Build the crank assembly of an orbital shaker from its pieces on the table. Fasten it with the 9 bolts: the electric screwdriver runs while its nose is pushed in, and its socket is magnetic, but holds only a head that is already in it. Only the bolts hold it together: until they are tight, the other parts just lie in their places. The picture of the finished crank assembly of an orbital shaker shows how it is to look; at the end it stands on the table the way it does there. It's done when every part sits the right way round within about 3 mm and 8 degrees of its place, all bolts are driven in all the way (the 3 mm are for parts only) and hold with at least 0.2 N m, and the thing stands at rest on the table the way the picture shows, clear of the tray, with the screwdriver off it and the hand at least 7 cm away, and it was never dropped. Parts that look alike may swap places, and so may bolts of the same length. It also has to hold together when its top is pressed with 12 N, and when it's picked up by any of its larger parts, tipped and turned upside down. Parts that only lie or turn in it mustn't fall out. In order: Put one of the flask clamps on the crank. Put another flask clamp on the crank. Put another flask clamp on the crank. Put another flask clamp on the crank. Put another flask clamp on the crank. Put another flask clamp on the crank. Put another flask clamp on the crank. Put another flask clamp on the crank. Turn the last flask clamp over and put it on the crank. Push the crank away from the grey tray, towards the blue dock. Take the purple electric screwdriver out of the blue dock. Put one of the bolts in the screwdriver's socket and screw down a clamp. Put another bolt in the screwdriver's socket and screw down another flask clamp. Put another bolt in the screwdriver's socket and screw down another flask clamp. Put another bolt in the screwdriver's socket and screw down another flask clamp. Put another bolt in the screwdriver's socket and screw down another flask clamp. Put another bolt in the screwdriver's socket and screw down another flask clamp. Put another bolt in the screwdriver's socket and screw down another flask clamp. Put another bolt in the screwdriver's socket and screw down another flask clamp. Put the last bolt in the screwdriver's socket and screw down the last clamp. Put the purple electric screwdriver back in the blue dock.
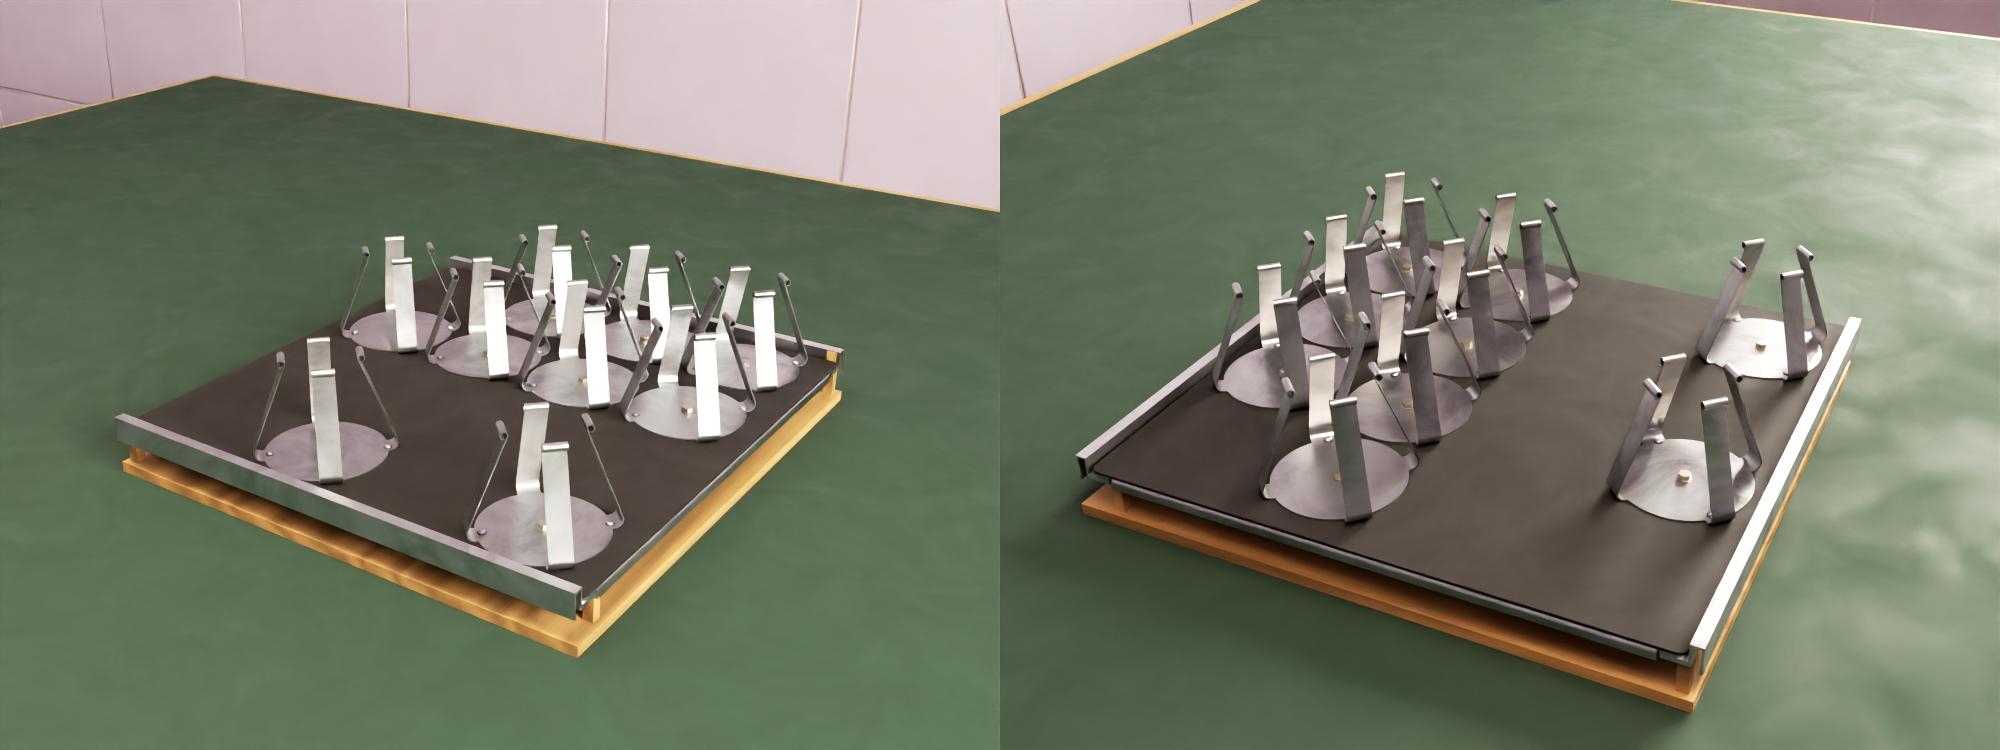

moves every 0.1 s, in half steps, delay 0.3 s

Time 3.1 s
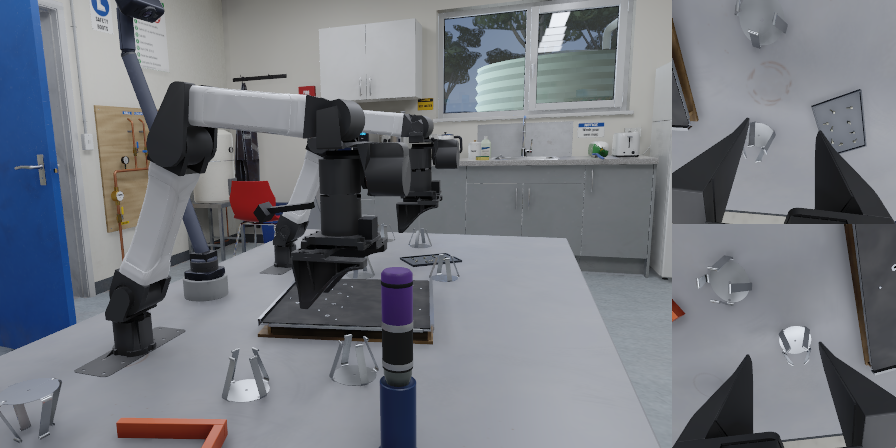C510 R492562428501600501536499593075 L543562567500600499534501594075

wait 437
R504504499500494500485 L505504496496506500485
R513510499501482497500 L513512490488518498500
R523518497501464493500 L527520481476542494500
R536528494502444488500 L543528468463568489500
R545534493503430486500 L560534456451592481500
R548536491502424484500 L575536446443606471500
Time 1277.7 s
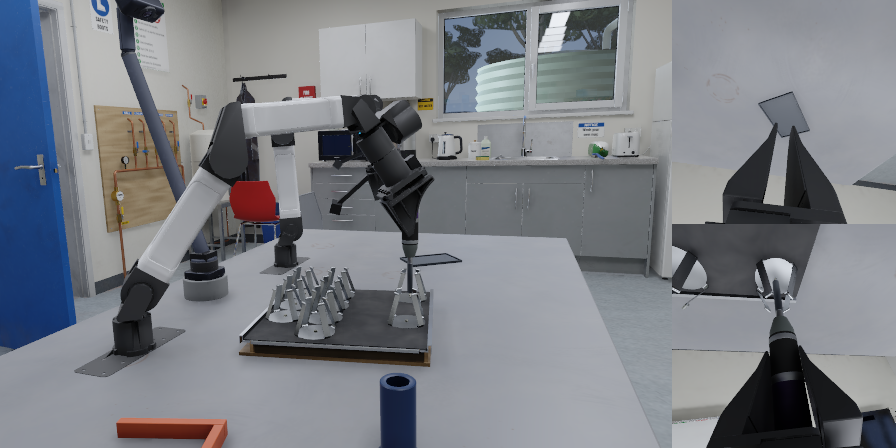C510 R536550494555583509486499599033 L532546603523596488539502592015

hold
hold
R519488503
hold
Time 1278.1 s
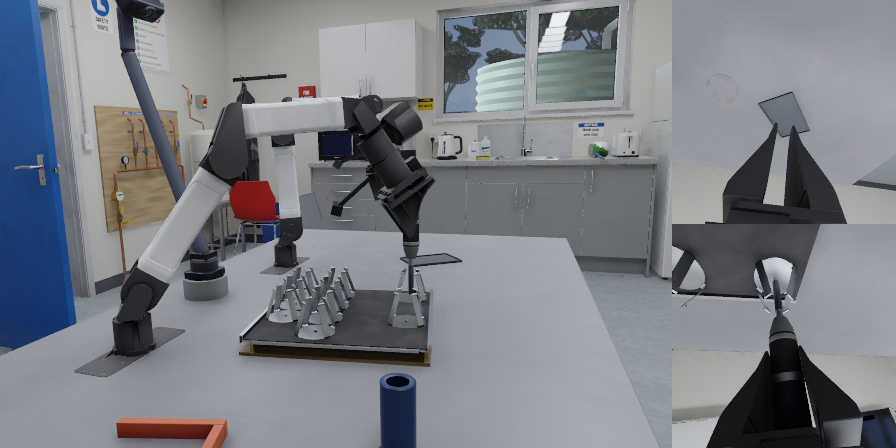C510 R537551494555583509486499599033 L532546603523596488539502592015

hold
hold
hold
hold
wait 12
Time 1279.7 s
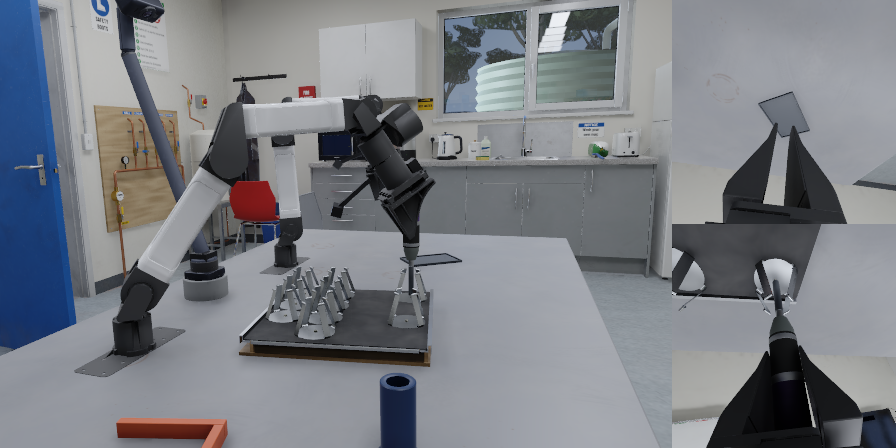C510 R537551494555583509486499599033 L532546603523596488539502592015

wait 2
R516488502
R506494500500500496500
R493500494499500503500
R481506490497500508500
R469510487495500515500
R457516483493500520500
R449518480492500523500
R449518480490500523500
R451518481492500523500
R473508487494500513500
R498496494498500501500
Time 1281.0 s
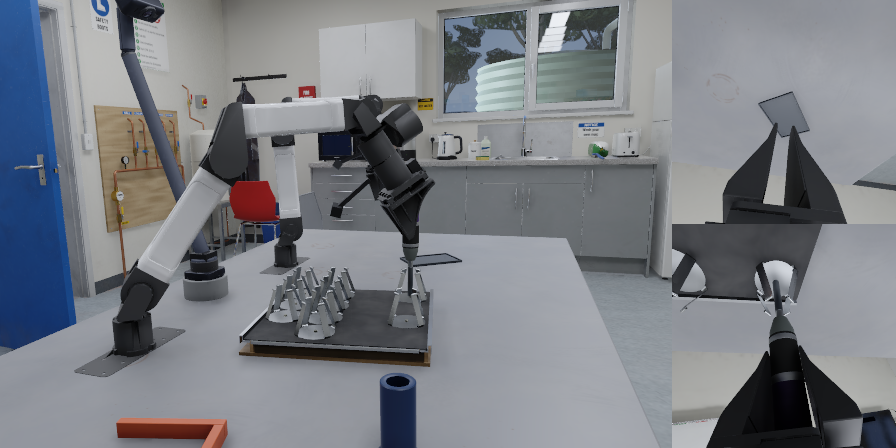C510 R536552493554583508486499599033 L532546603523596488539502592015

R513490499501500493500
R519486503502500488500
R521486504
R519484503
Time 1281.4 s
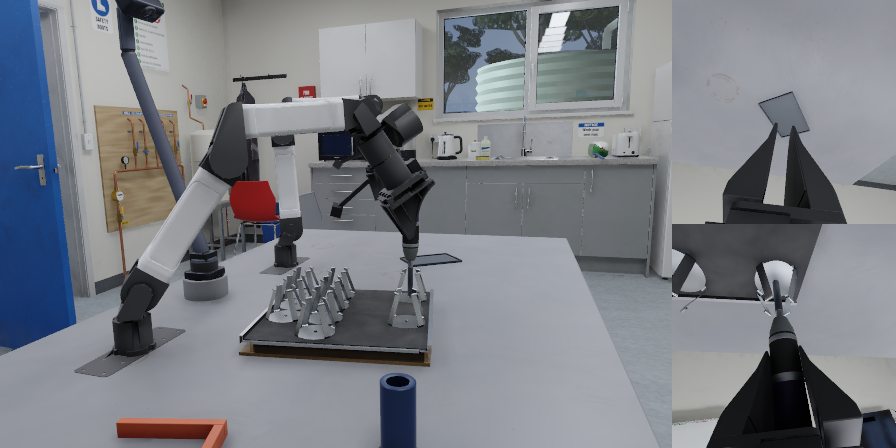C510 R536551493555583508486499599033 L532546603523596488539502592015

hold
hold
hold
hold
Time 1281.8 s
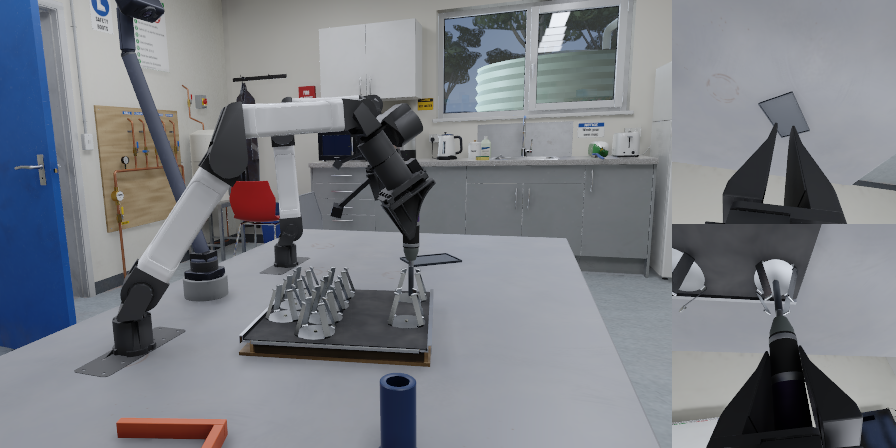C510 R537551494556583509486499599033 L532546603523596488539502592015

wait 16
R516490502
R514492503
hold
R513492501
hold
hold
hold
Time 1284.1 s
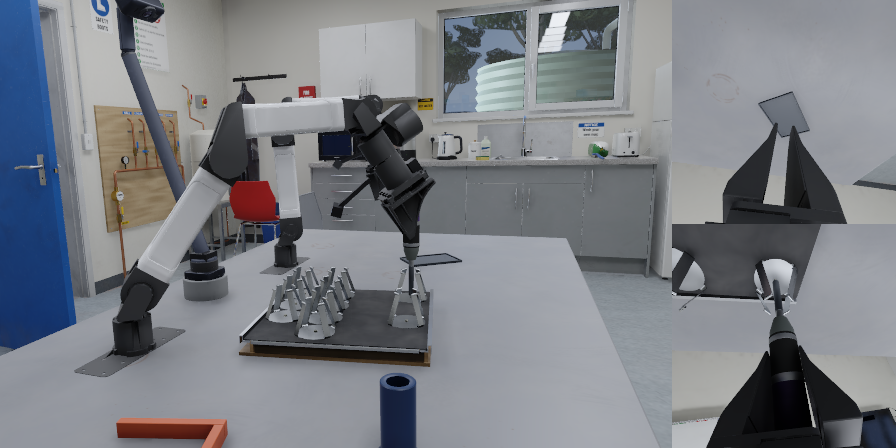C510 R536551494555583509486499599033 L532546603523596488539502592015

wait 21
R516490502
R513492501
R509496501500502496500
R503502497499500498500
R496510495497500503500
R489516494497500508500
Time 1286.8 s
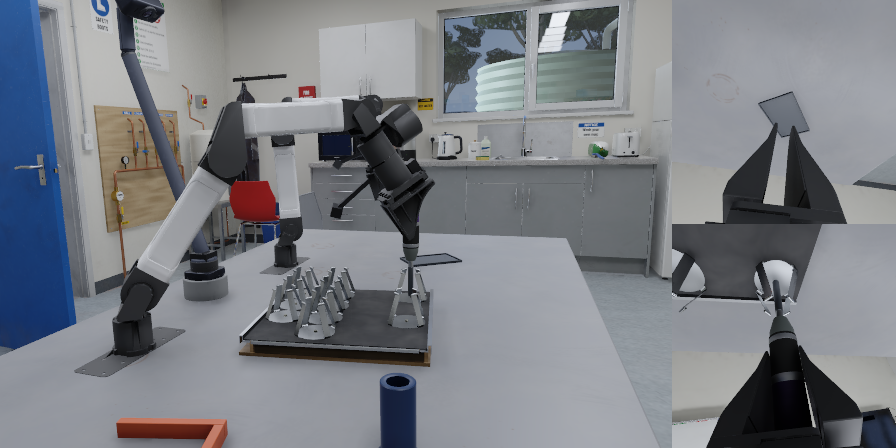C510 R536551494556583509486499599033 L532546603523596488539502592015

R484520493496500510500
R482524492
R480524493496500512500
R480524493
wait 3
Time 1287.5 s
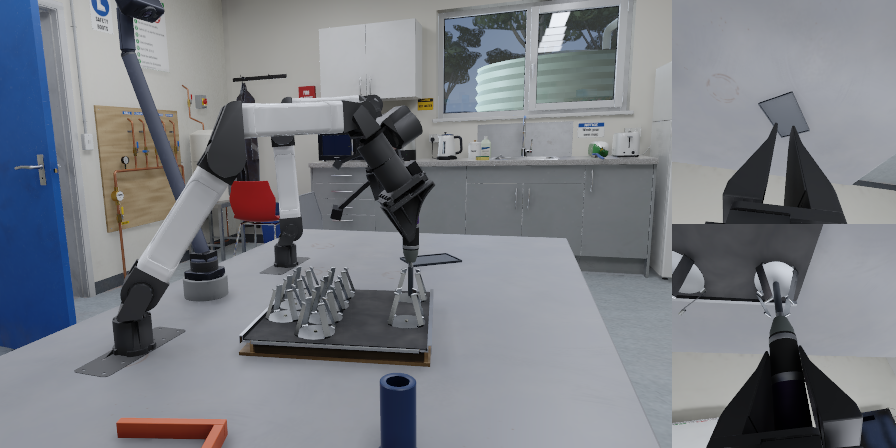C510 R536553493555583509486499599033 L532546603523596488539502592015

hold
R478518494
hold
hold
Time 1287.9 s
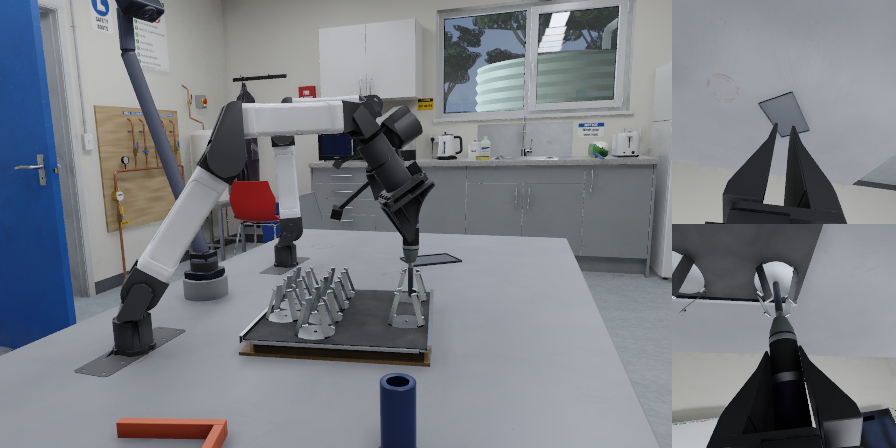C510 R536553493555583509486499599033 L531546603523596488539502592015

R480520493
hold
hold
R480520493
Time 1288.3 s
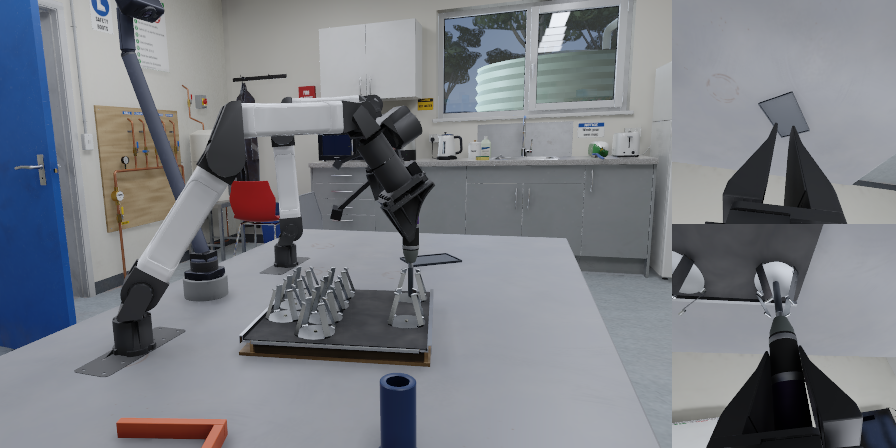C510 R536553494555583509486499599033 L531546603523596488539502592015

hold
hold
R479520491
hold
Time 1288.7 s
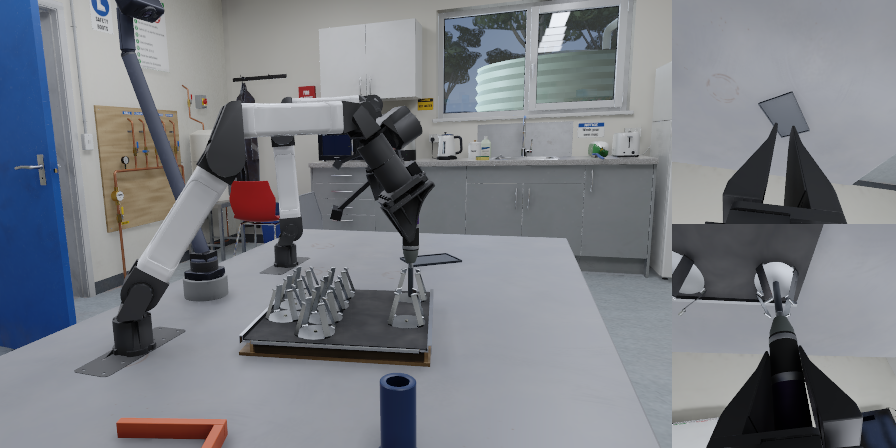C510 R536553493555583509486499599033 L531546603523596488539502592015

R479522491
hold
R478520494
hold
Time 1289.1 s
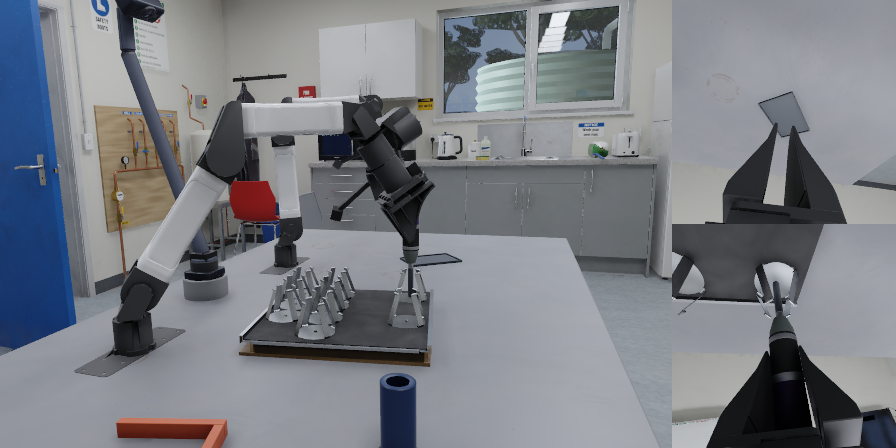C510 R536553493555583509486499599033 L531546603523596488539502592015

R480518493
hold
hold
R480520493
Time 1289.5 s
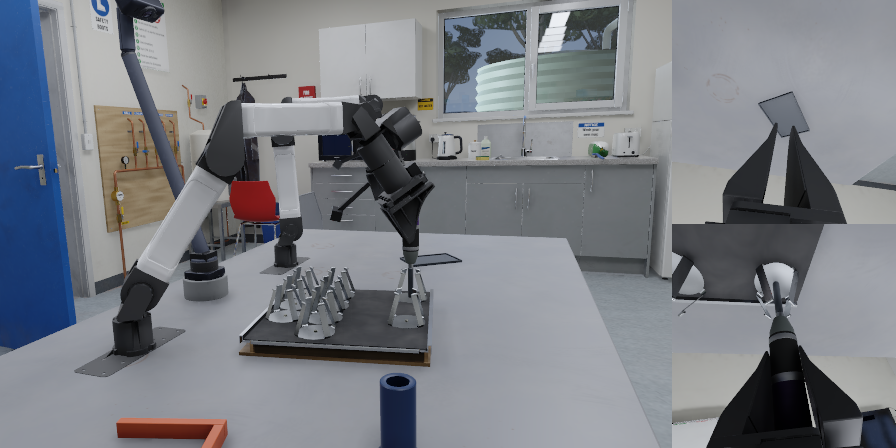C510 R536553493555583509486499599033 L531546603523596488539502592015

hold
hold
hold
hold
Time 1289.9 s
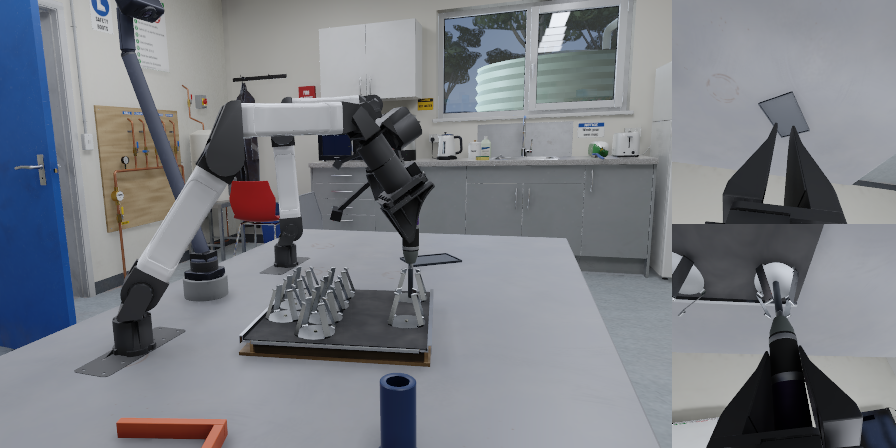C510 R536553493555583509486499599033 L531546603523596488539502592015

hold
hold
R482522492
hold
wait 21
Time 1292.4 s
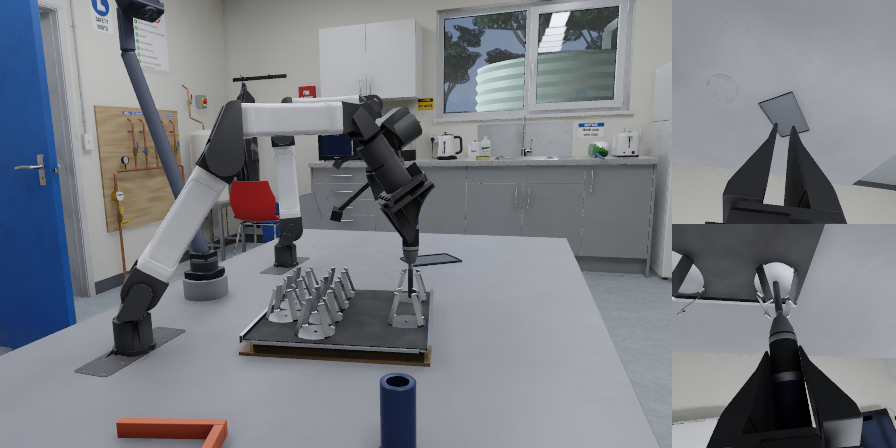C510 R536554493555583509485499599033 L531546603523596488539502592015

hold
hold
hold
hold
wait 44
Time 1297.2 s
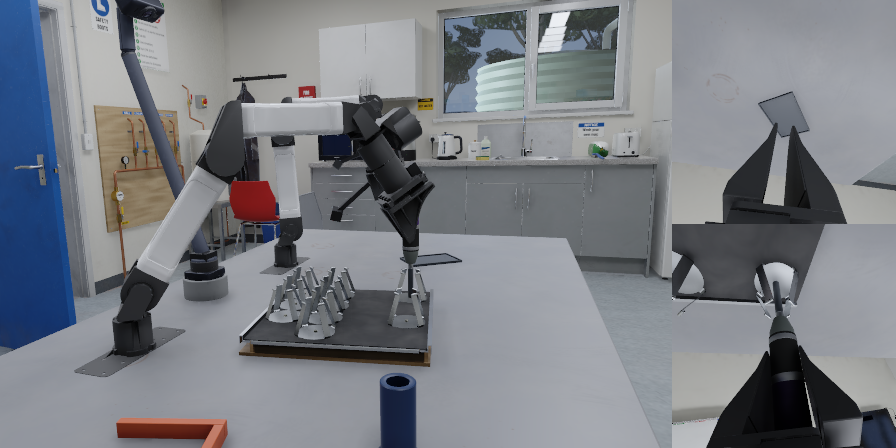C510 R536554493555583509485499599033 L531546603523596488539502592015

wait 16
R482518492496502510500
R490512491496502506500
R497504493496504501500
R504496494497504499500
R511488496500504494500
R516482498500504489500
R520480501
R517482500499504492500
R514482499500504494500
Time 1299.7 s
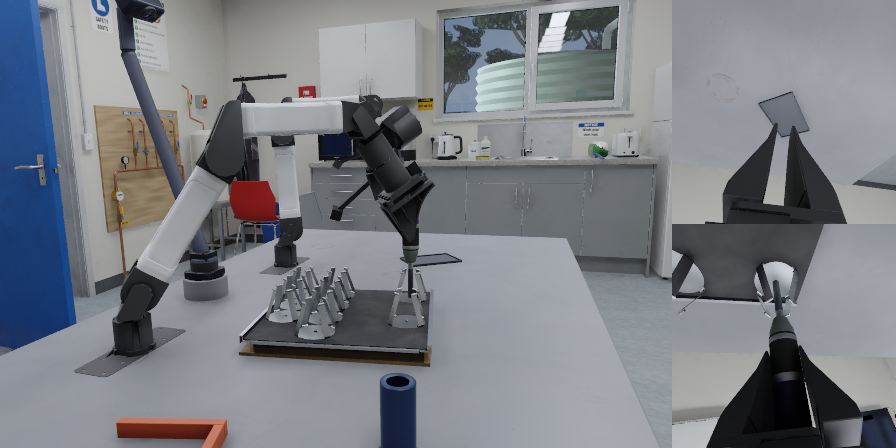C510 R536553493555583509486499599033 L531546603523596488539502592015

R511476500502504495500
R505464502505504496500
R503446501
R500436500507502495500
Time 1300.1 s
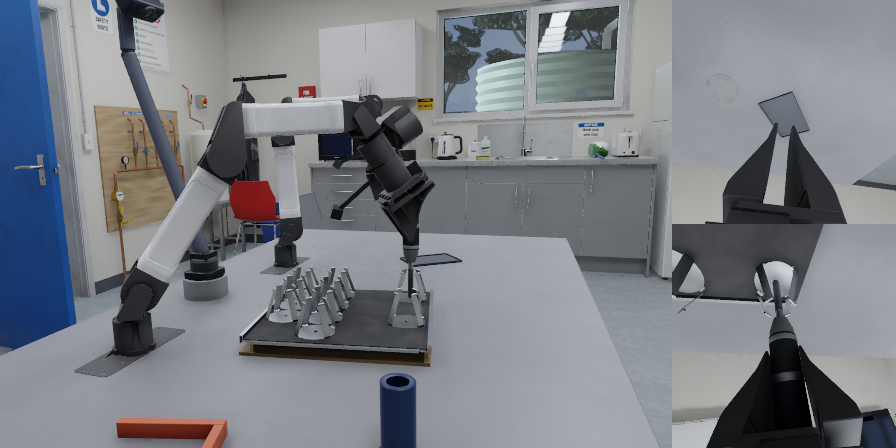C510 R536552494555583509485499599033 L531546603523596488539502592015

R497430497504502494500
R494426490501502493500
R492428480503504490500
R491438462503508490500
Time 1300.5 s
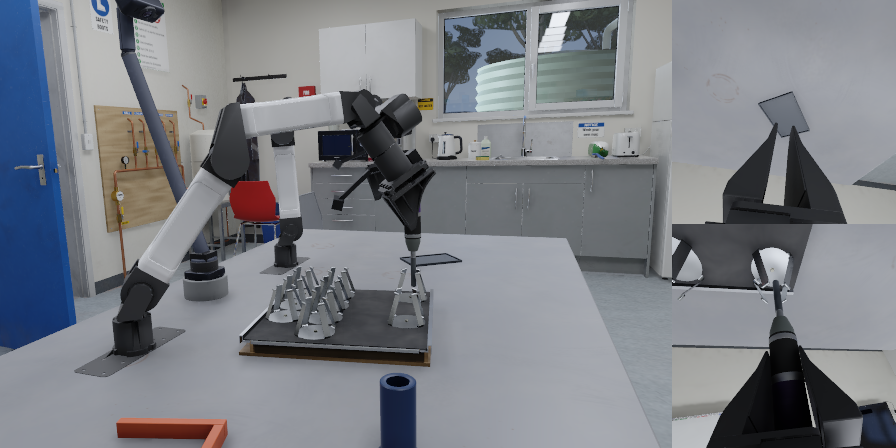C510 R538546494558581510486498599033 L531546603523596488539502592015

R498458432501512493500
R510466406501518491500
R521474382501522491500
R528480366499524492500
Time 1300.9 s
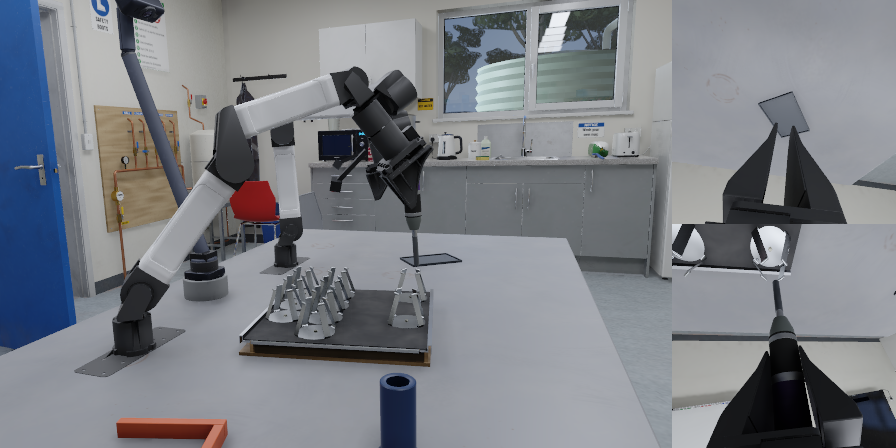C510 R537536492561578510488497599033 L531546603523596488539502592015

R531482358500526489500
R526482356500526489500
R519484354498524490500
R515480354498524490500
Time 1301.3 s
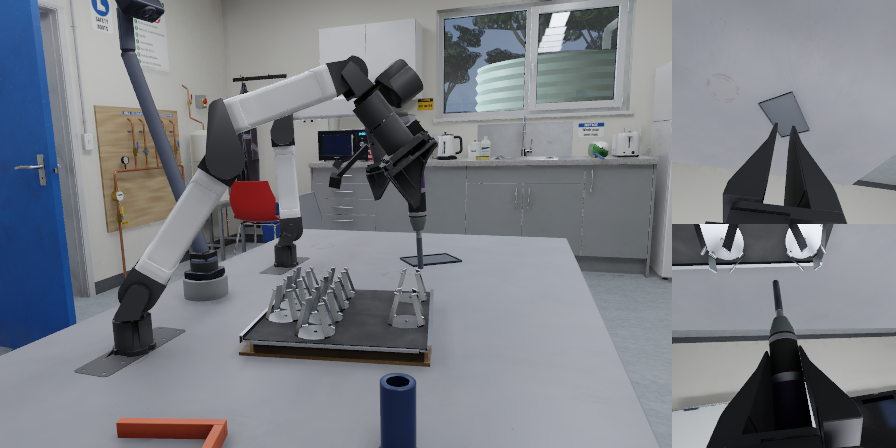C510 R537534475562579503499497600033 L531546603523596488539502592015

R508474354497522488500
R501472353498524490500
R491480353497524493500
R482482354498524494500
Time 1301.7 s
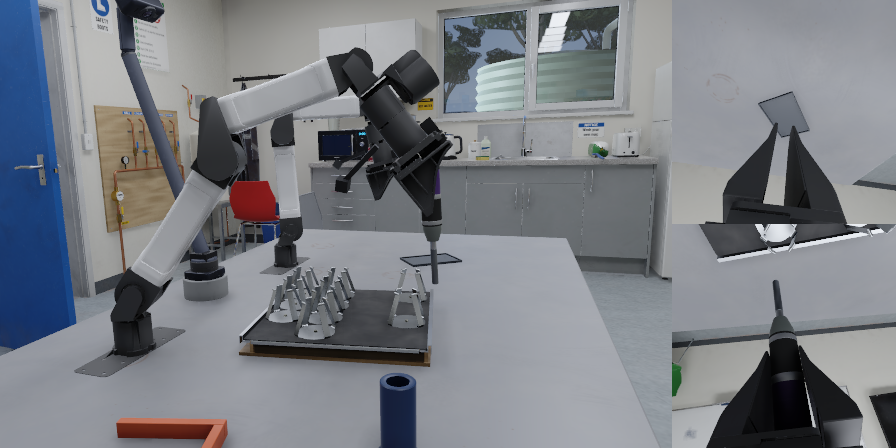C510 R539534452561579492515498599033 L531546603523596488539502592015

R470486355499522496500
R462488356499522498500
R452490360499522498500
R445492367497522499500
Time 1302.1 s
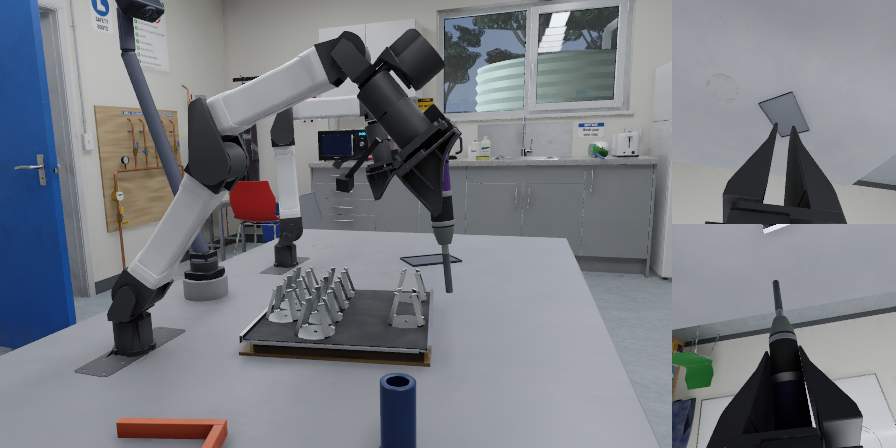C510 R537531428562576482530498595033 L531546603523596488539502592015

R442494377497522499500
R444492387497520497500
R448484398495518493500
R456482412497514493500
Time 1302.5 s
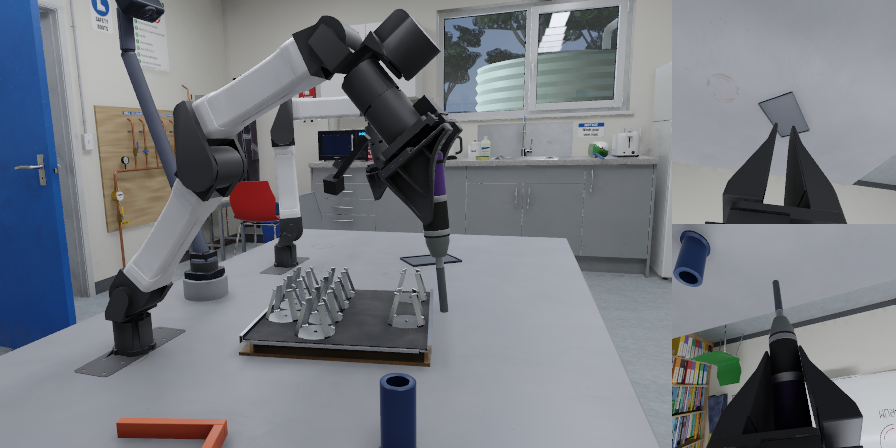C510 R530530405558577473544499590033 L531546603523596488539502592015

R467484429497510493500
R477484442496506491500
R480492454498504494500
R482492460498504494500
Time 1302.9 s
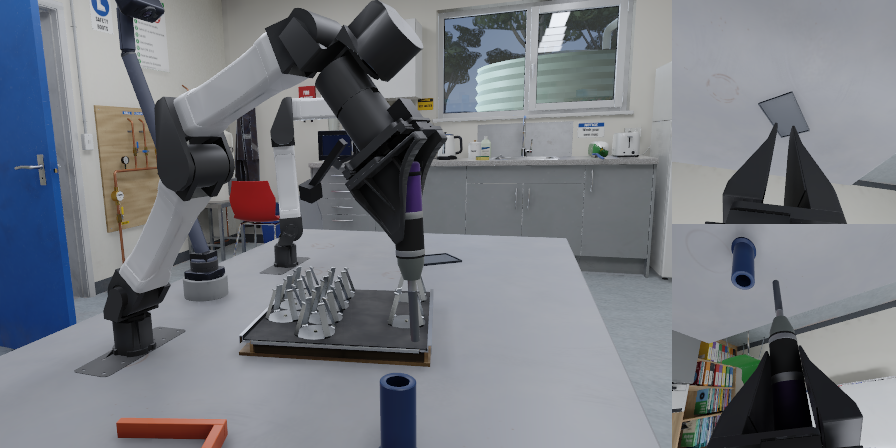C510 R519531389552579467554500584033 L531546603523596488539502592015

R490482465
R495482472
R503484481495500493500
hold
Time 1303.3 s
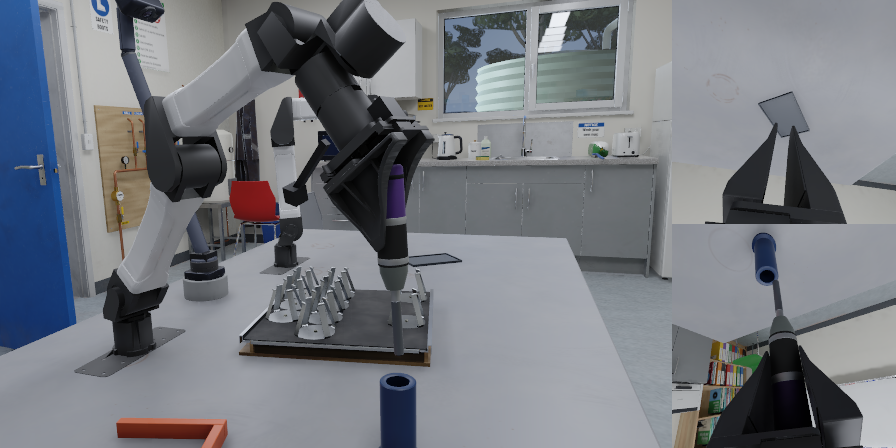C510 R514532381550579464559499581033 L531546603523596488540502592015

hold
hold
hold
hold
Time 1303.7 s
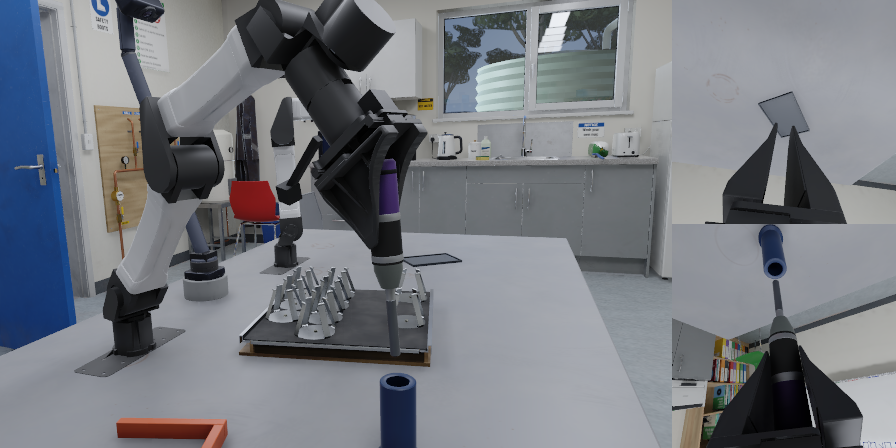C510 R512530378551578462560499580033 L531546603523596488540502592015

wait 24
R512498491
R514504486497500497500
R517514484497500499500
R520520485497502499500
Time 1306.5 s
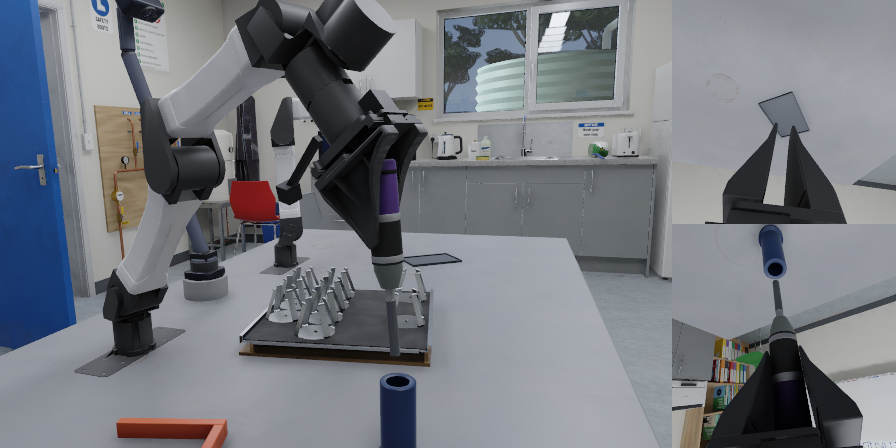C510 R512530378550578463560499580033 L531546603523596488540502592015

R520524485498502501500
R521526483
R522530480497504499500
R519532484
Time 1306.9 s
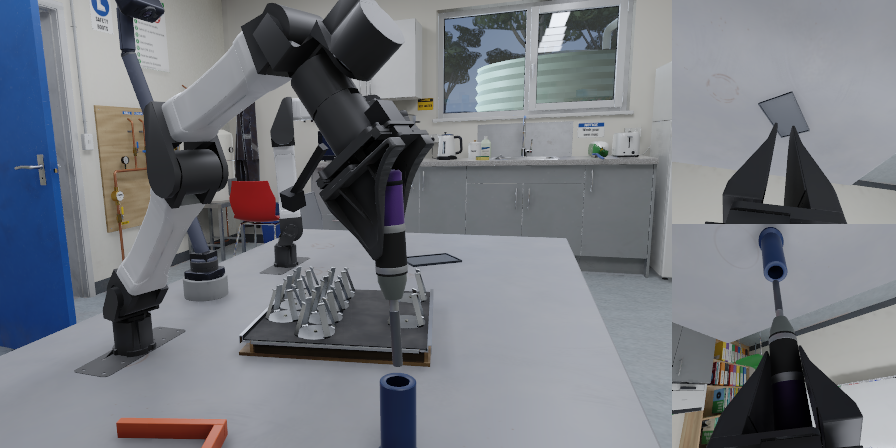C510 R513534378549579464560500580033 L531546603523596488540502592015

R519536484
R517534484
R520524481
R522518480
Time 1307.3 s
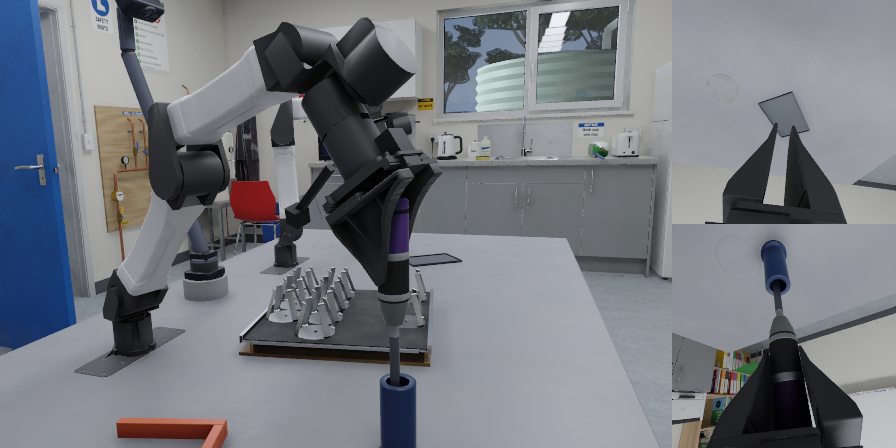C510 R514541377545583466560500580033 L531546603523596488540502592015

R522510480
R522500480
hold
hold
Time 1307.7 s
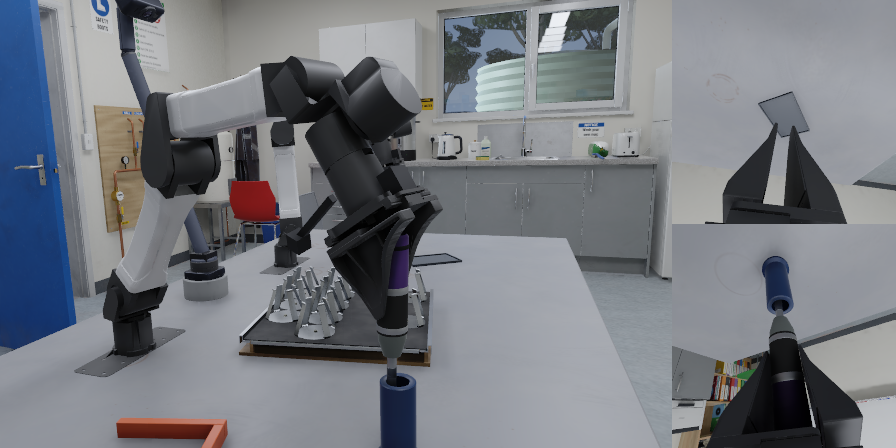C510 R514549378544583467561500580033 L531546603523596488540502592015

hold
R514478488492502490500
hold
hold
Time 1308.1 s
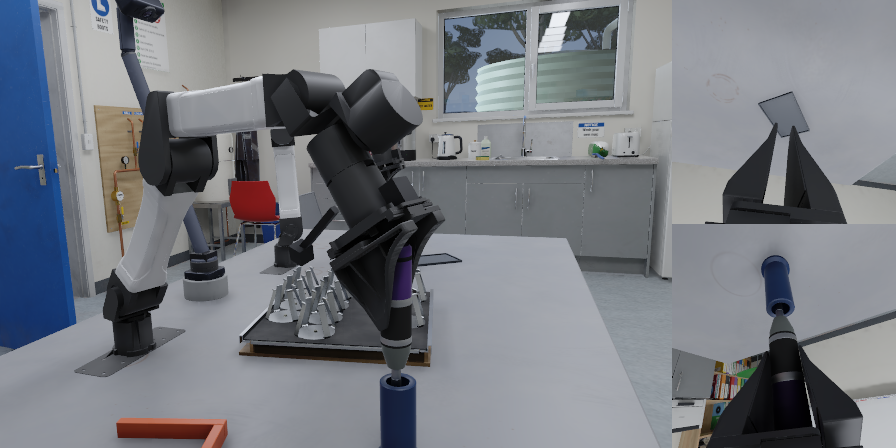C510 R515551377545582466561500580033 L531546603523596488540502592015

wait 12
R511482489
R511486489
R513490490
R513494490
R515494490
R515494490
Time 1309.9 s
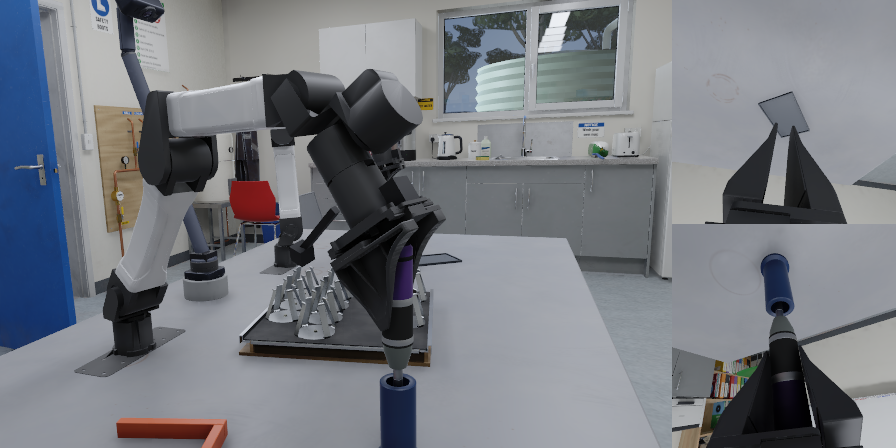C510 R515551377545582466561500580033 L531546603523596488540502592015

R516492487
R516492487
R516490487
R516490487
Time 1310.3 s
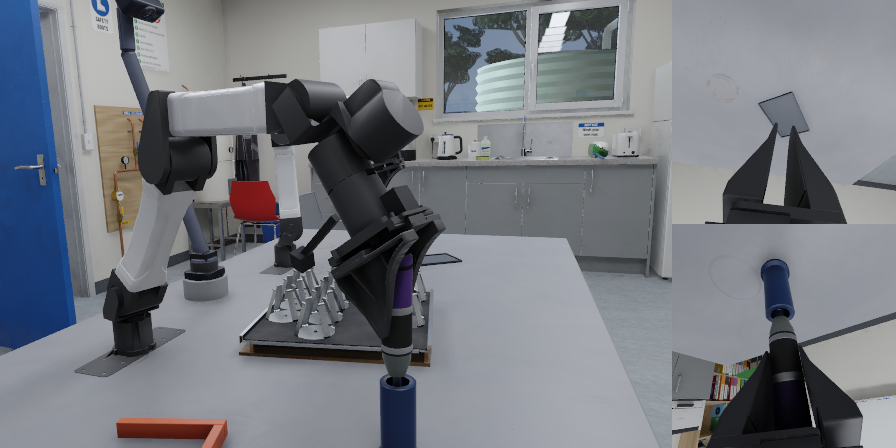C510 R515554377545583466560500580033 L531546603523596488540502592015

R514490488
R514492488
R513494488
R514494488
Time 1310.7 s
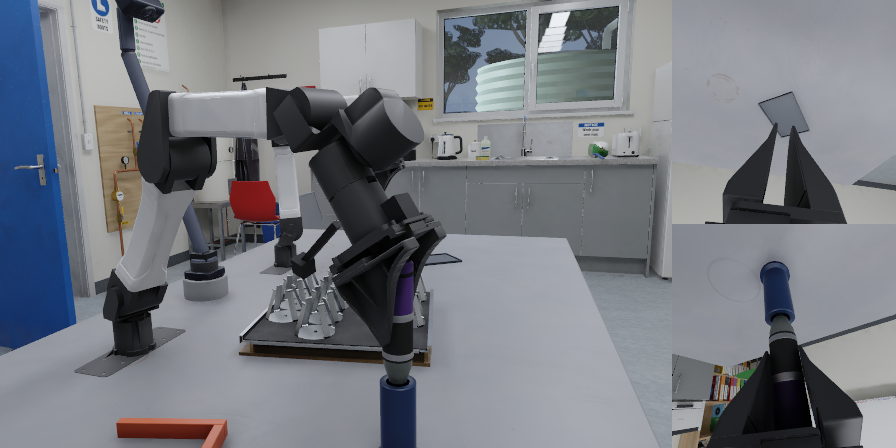C510 R515556377545582466560500580033 L531546603523596488540502592015

R516490487
R516486487
hold
hold
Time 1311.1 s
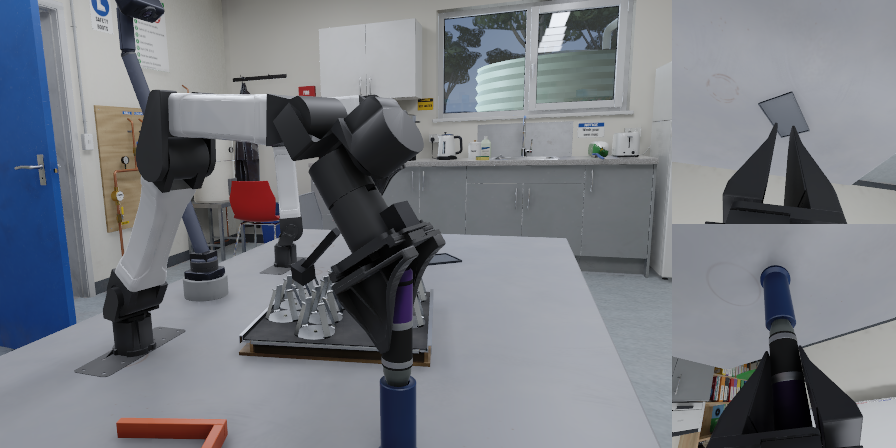C510 R515558377545582466561500580033 L531546603523596488540502592015

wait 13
R513482488
R508490493496502495500
R503496497497502499533
R501496497
hold
hold
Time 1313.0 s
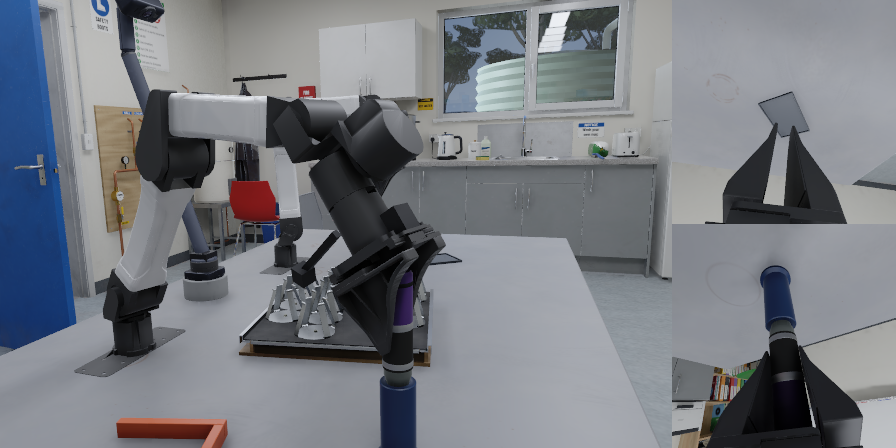C510 R515558377545582466561500580033 L531546603523596488540502592015

R499496498
R499496498499502498500
hold
R499492498
R498490501
